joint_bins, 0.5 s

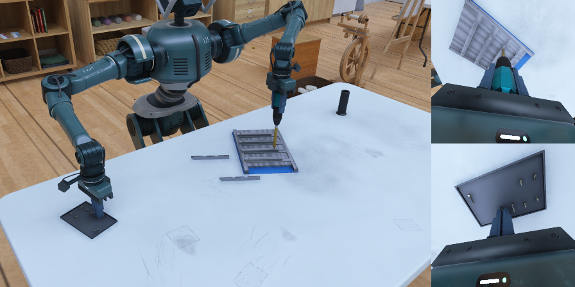R joints 72 80 -88 79 -90 74 80, 410 -555 775, 0 0 -100, -99 -17 0, 2. L joints 123 30 -120 98 -63 76 -43, 465 135 961, 1 1 -100, 99 -17 1, 33. Torso joints 315. Base. Camera 1356 -873 1575, -67 54 -50, 62 79 3

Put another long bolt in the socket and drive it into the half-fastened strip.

128 128 128 128 128 128 128 0 127 128 128 128 127 127 128 1 128 128 128 128
